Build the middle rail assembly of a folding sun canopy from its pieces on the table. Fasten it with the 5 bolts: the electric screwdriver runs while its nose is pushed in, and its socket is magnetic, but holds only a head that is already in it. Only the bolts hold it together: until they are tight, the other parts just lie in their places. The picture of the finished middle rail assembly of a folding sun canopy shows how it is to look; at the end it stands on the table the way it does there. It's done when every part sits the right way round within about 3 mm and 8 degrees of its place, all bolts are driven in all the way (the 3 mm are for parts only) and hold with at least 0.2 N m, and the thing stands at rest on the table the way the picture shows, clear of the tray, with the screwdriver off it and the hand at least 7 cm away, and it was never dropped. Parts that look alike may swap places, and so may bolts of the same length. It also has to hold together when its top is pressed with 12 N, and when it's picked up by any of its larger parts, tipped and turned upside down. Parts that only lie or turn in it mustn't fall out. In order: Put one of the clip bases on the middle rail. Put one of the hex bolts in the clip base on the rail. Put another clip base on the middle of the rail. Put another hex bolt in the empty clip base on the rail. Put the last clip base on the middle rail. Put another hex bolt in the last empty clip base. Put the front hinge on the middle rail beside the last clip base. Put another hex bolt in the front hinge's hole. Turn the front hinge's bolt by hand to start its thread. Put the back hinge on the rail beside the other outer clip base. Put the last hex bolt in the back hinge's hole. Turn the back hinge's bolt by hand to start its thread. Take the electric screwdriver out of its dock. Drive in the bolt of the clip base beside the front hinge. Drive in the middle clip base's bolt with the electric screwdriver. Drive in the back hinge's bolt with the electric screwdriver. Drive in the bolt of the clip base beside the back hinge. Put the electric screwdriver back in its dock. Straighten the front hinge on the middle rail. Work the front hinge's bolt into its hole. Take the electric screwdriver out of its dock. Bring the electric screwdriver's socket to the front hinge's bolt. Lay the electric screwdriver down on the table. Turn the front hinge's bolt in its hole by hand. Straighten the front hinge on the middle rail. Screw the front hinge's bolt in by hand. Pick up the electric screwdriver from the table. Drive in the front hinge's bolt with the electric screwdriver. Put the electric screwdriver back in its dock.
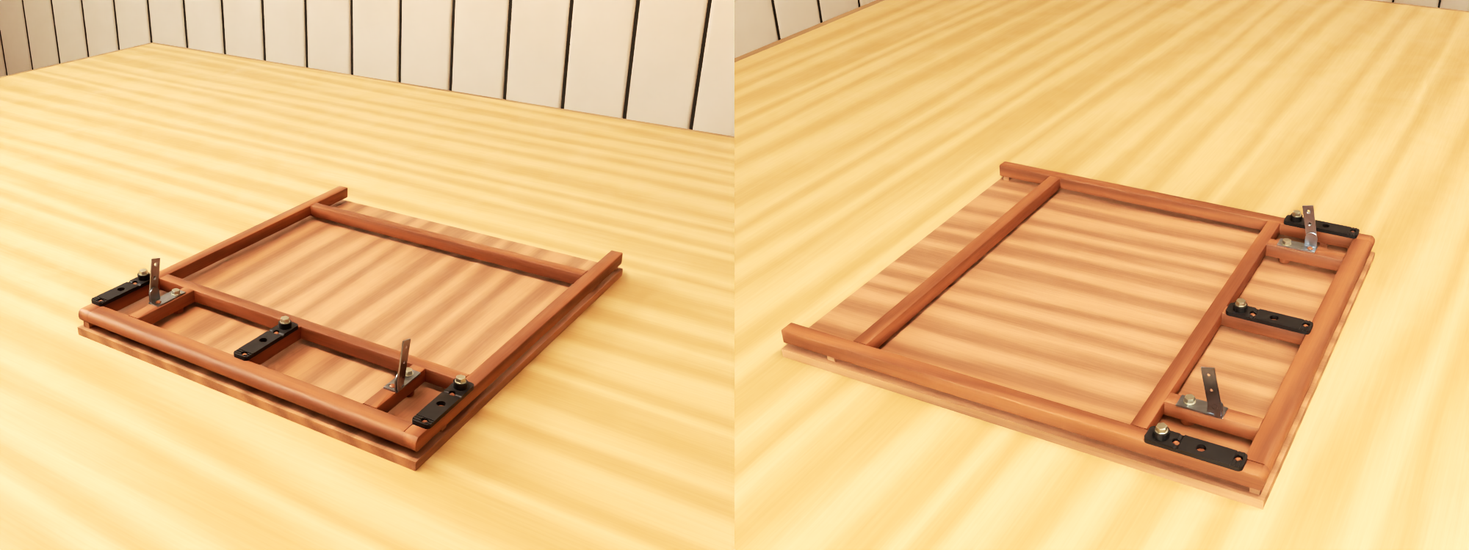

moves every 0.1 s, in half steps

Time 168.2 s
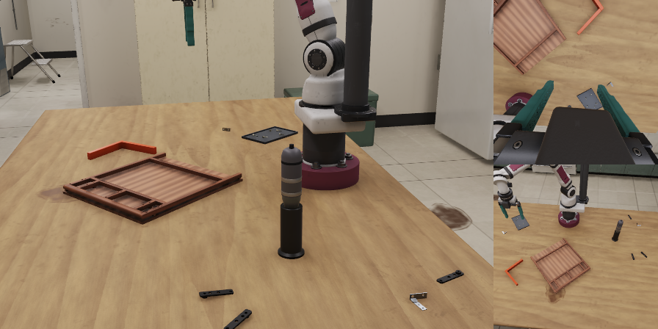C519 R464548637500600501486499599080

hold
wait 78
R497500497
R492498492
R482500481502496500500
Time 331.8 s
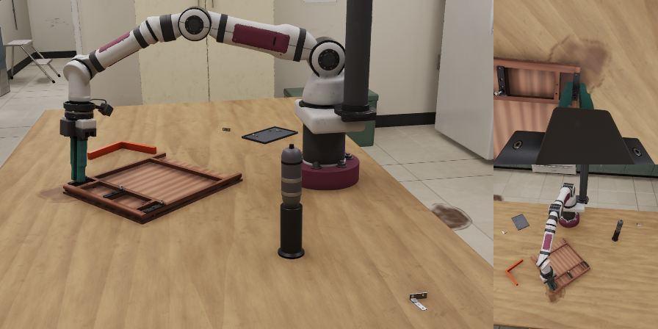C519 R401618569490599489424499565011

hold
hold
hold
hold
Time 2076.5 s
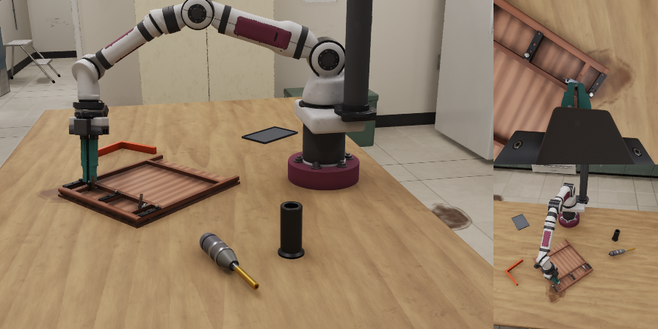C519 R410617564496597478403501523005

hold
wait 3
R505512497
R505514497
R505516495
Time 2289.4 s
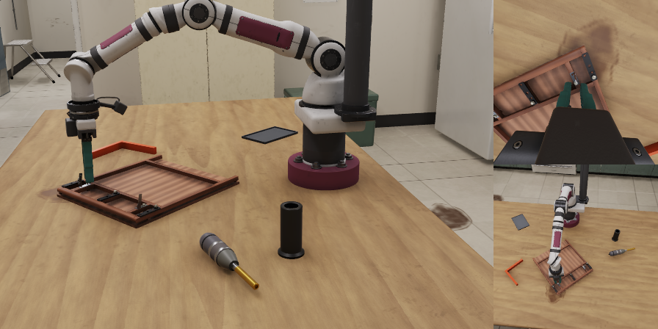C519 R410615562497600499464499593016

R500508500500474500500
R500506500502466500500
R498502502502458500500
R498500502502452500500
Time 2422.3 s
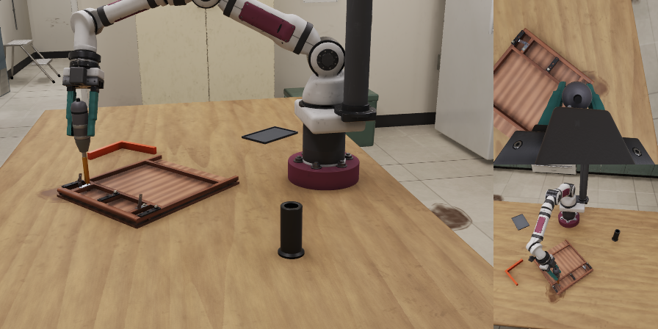C519 R409588559494592461401499513036

hold
hold
hold
hold
hold
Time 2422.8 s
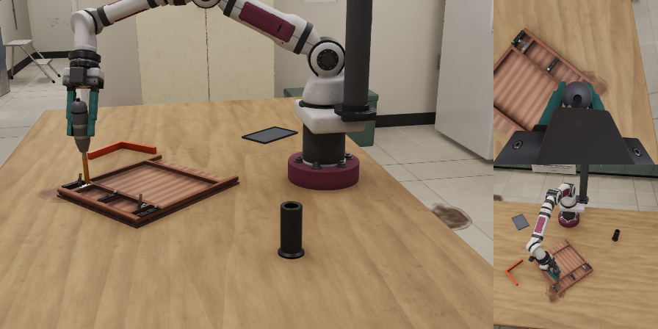C519 R409588559494592461401499513036

hold
hold
hold
hold
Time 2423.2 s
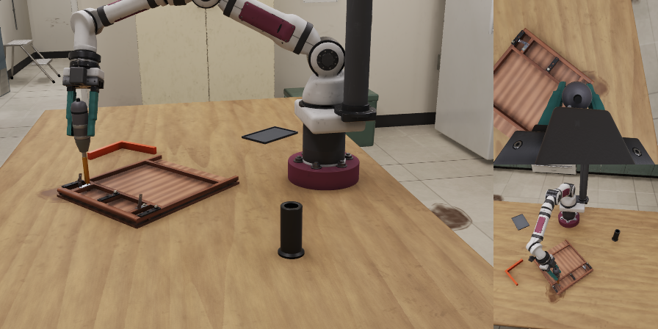C519 R409588559494592461401499513036

hold
hold
hold
hold
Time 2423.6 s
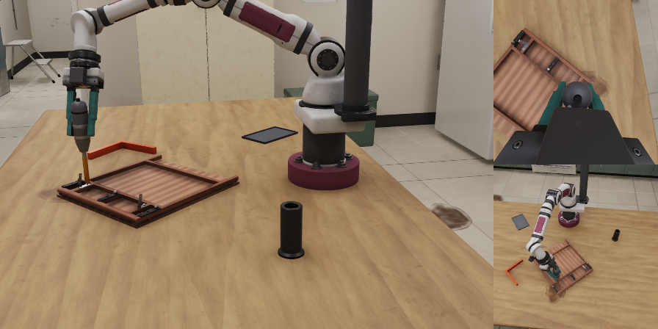C519 R409588559494592461401499513036

hold
hold
hold
hold
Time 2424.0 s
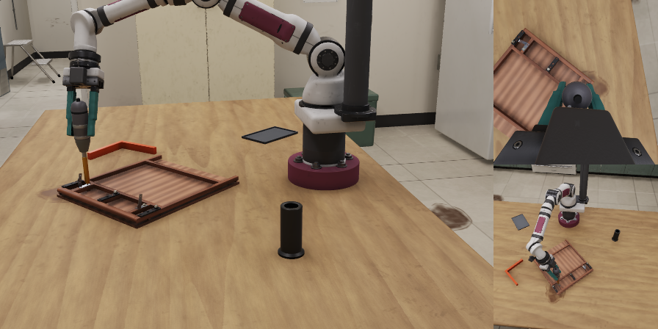C519 R409588559494592461401499513036

hold
hold
hold
hold
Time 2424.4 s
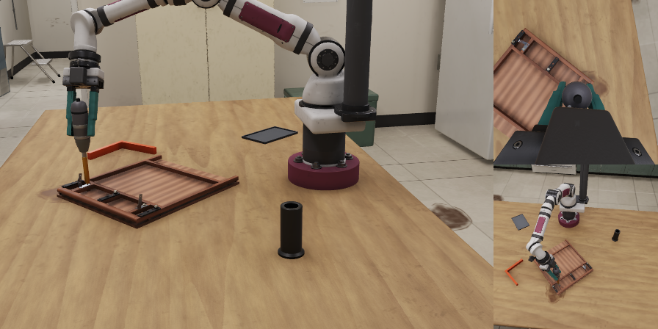C519 R409588559494592461401499513036

hold
hold
hold
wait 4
R500500500
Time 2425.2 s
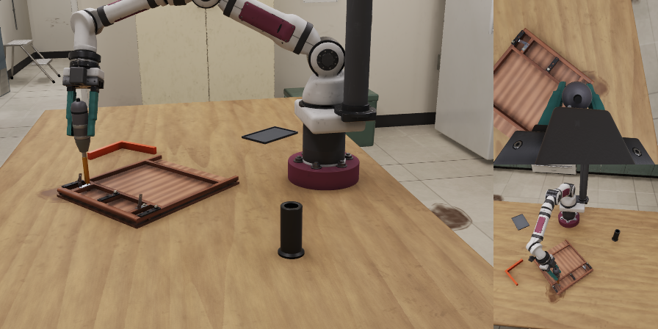C519 R409588559494592461401499513036

R500502500
R500504500
R500510500
R500512500
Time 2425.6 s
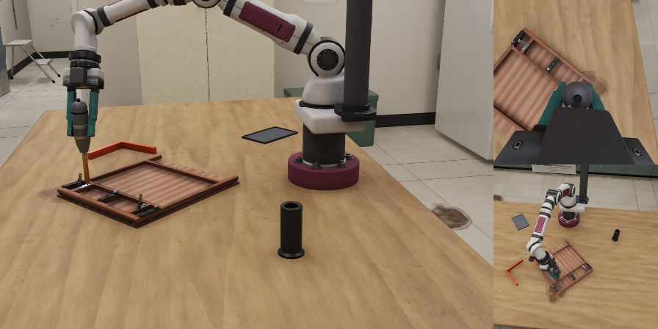C519 R409588559494592461401499513036

R500512500
hold
hold
hold
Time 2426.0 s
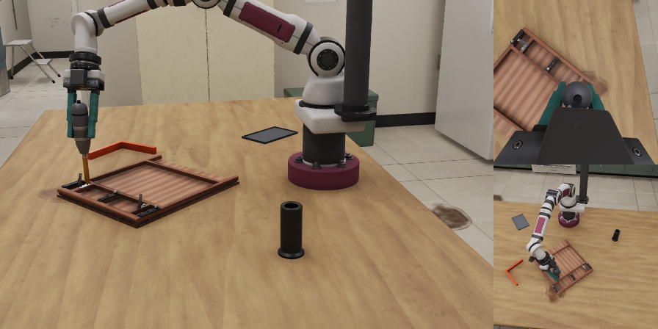C519 R409589560494592460401499513036

hold
hold
R500508498
hold
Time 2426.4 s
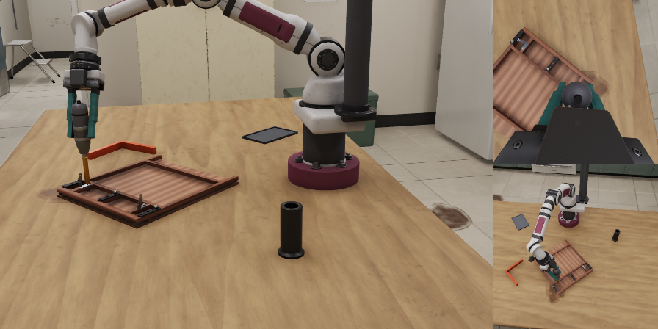C519 R409589560494592461401499513036

hold
hold
hold
hold
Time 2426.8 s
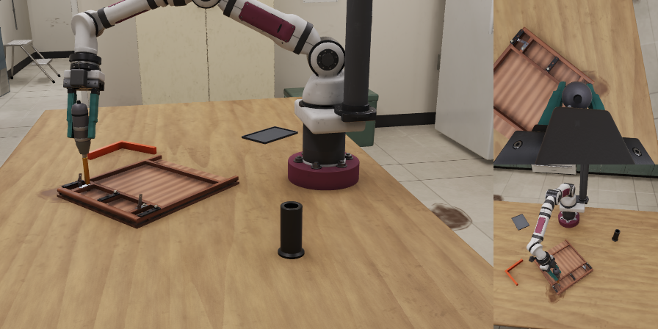C519 R409589559494592461401499513036

hold
hold
hold
hold
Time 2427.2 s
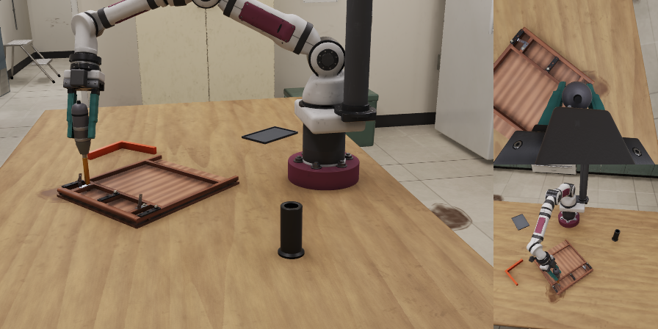C519 R409589559494592461401499513036

hold
hold
R498508498
hold
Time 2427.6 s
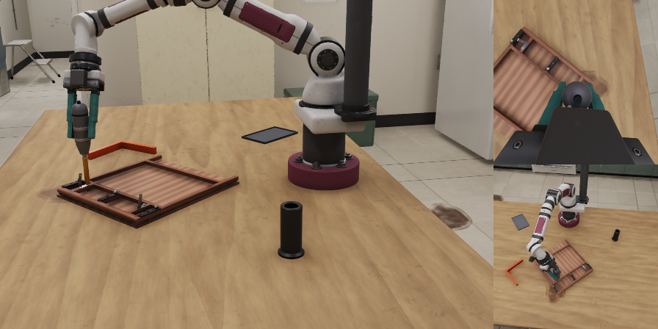C519 R409589559494592461401499513036

hold
hold
hold
hold
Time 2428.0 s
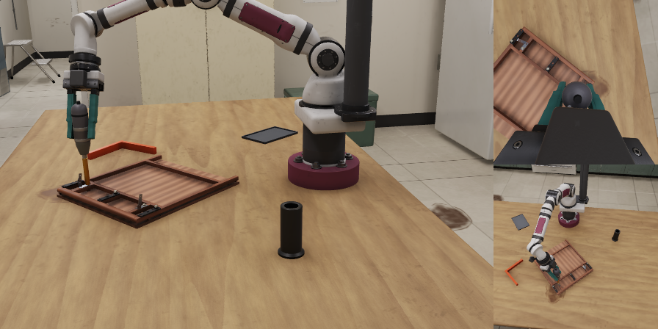C519 R409590559494592461401499513036

hold
R500506500
hold
hold
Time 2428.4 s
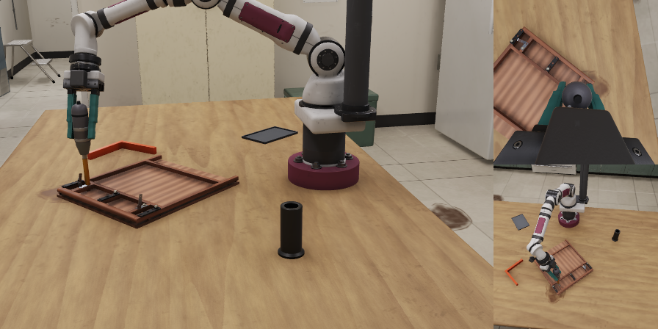C519 R409590559494592461401499513036

R500508500
hold
R500506500500500500500
R498506500
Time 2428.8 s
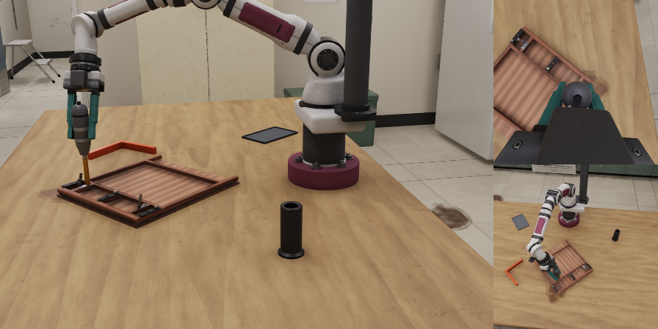C519 R409590559494592461401499512036

hold
hold
R500508500
hold
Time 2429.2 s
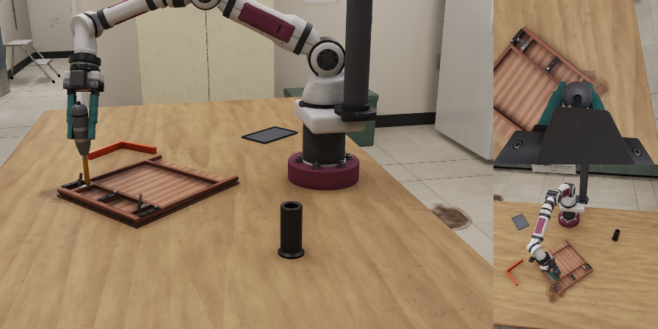C519 R409590559495592461401499512036

hold
hold
hold
hold
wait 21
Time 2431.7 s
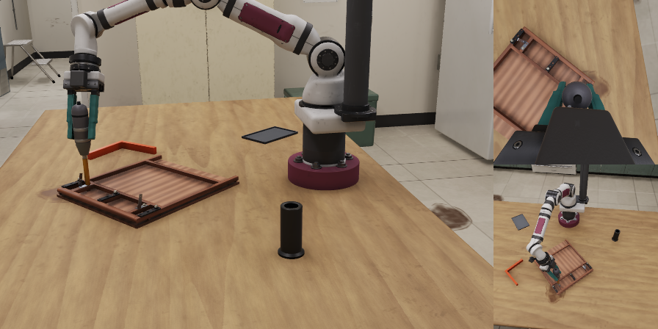C519 R409590560495592460401499512036

hold
hold
hold
hold
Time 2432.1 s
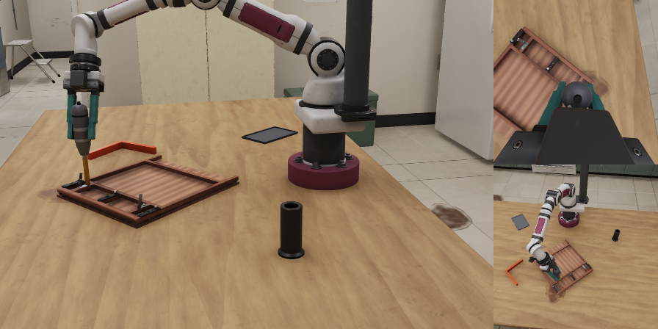C519 R409590560495592460401499512036

hold
hold
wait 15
R502506498
R504502499502500502500
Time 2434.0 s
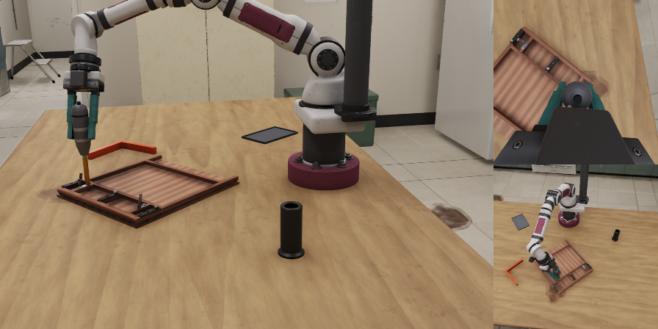C519 R409590559494592460401499512036

R509500498501500504500
R513502497501500506500
R515504495502500511500
R519504496501498513500
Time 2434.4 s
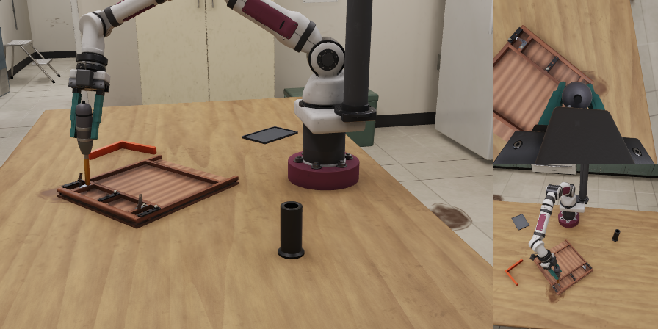C519 R411589559488592462401492513036

R521504497501498513500
R519504496501500513500
R519504496502500511500
R519504496502498511500
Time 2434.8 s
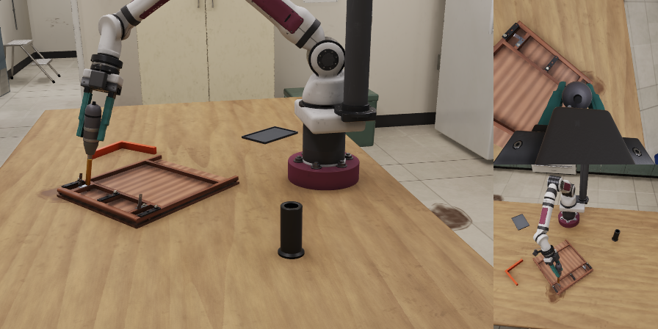C519 R414590559477590463403480512036

R519506496501498513500
R519506496502500511500
R518506494502500511500
R518508494502498511500
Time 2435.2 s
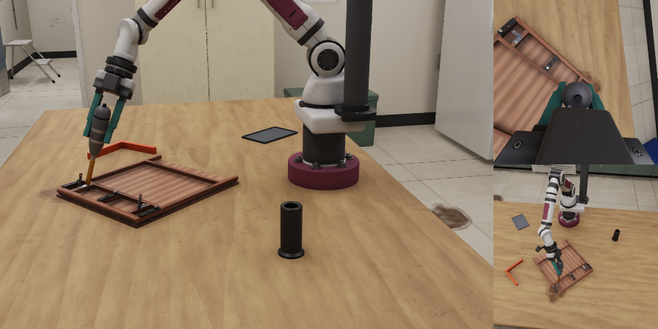C519 R417590558465587464406468512036

R517508496502498511500
R515508497500500508500
R512506501501500504500
R508506500502500502500
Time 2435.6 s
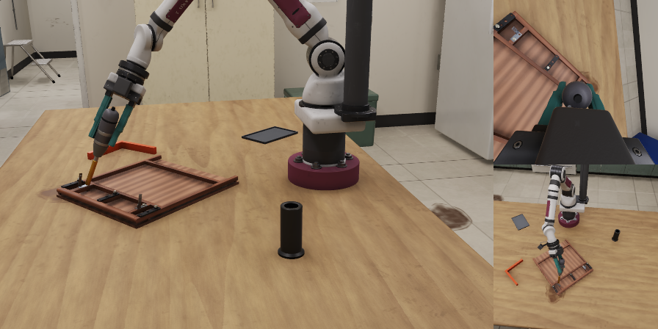C519 R420591558457583465410458511036

R504500501
R502490500
R502484500
hold
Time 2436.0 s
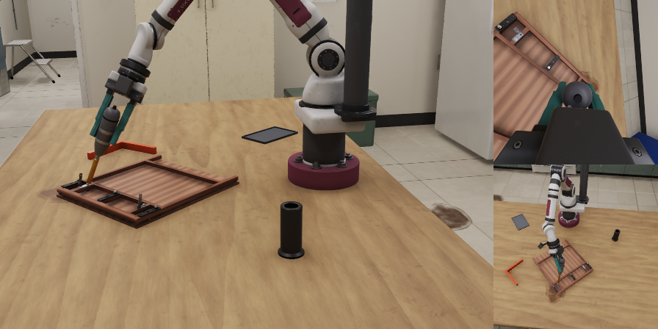C519 R421590558458584466410459511036

hold
hold
hold
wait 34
R502492498500498500500
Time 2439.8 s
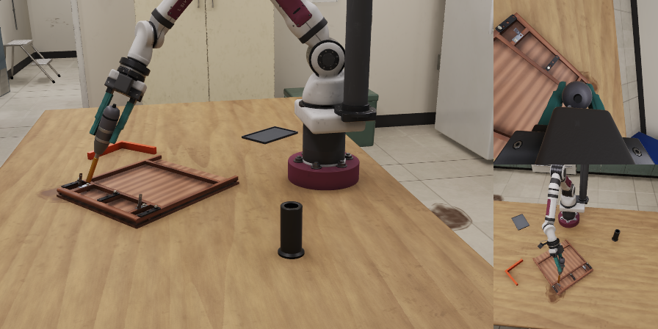C519 R421589558458584466410459511036

R510486494
R522478483500494498500
R540474470499488496500
R560468454498484491500
